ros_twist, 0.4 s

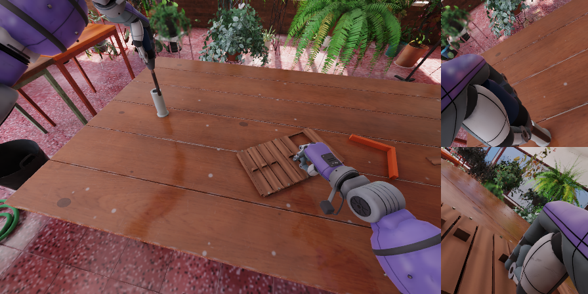R 551 -147 27, 48 27 -84, 73 42 54, 0, tips 21 44 81, 17 48 125, 7 44 75, -10 40 66. L 652 343 253, -4 -4 -100, -99 -14 4, 26, tips 17 -27 124, 21 -68 125, 3 -68 124, -13 -65 122. Base. Head 13 50. Camera 181 17 475, 63 14 -77, 22 -97 0

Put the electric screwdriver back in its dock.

right_twist: {linear: {x: 0.000, y: 0.000, z: 0.000}, angular: {x: 0.00, y: 0.00, z: 0.00}}
right_gripper: {position: 0.000}
right_thumb: {thumb_x: 0.000, thumb_y: 0.000, thumb_z: 0.000}
right_index: {index_x: 0.000, index_y: 0.000, index_z: 0.000}
right_middle: {middle_x: 0.000, middle_y: 0.000, middle_z: 0.000}
right_ring: {ring_x: 0.000, ring_y: 0.000, ring_z: 0.000}
left_twist: {linear: {x: 0.087, y: 0.089, z: 0.017}, angular: {x: 0.01, y: 0.00, z: 0.26}}
left_gripper: {position: 0.011}
left_thumb: {thumb_x: 0.000, thumb_y: 0.000, thumb_z: 0.000}
left_index: {index_x: 0.000, index_y: 0.000, index_z: 0.000}
left_middle: {middle_x: 0.000, middle_y: 0.000, middle_z: 0.000}
left_ring: {ring_x: 0.000, ring_y: 0.000, ring_z: 0.000}
cmd_vel: {linear: {x: 0.000, y: 0.000}, angular: {z: 0.000}}
head: {pan: 0.00, tilt: 0.00}
